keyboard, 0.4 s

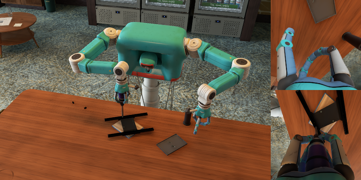R -68 1000 1291, 1 100 -1, -85 0 -53, 22, tips 0 -16 122, 18 0 122, 0 20 122, -18 0 122. L 359 1016 1105, 0 100 0, -84 0 54, 0, tips 0 3 110, 75 0 122, 0 -4 110, -76 0 121. Base. Camera 1156, 0 58 81, 100 -1 0

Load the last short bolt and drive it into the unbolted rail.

R> f4 x15
